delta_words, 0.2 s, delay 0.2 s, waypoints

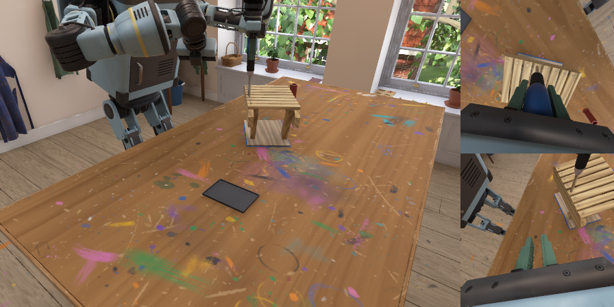R -87 246 960, 6 78 62, 100 0 -10, 15. L 82 234 1139, 0 100 -1, -2 1 100, 36. Base. Camera 563, 1 50 86, 100 -2 0

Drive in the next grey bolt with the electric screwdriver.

R down 2 tipaway 0 L right 1 down 4 tipleft 1 close 36 B500500500
